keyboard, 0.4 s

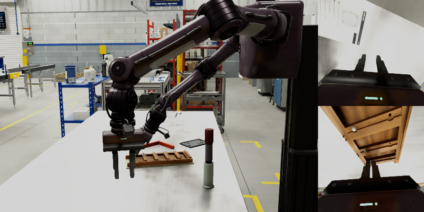R -112 526 1577, -50 87 2, -3 1 -100, 6. L -100 360 891, 0 100 0, -98 0 -18, 31. Base. Camera 1336, 0 19 98, 100 1 0

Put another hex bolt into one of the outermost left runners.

R> a2 f1 s1 x6
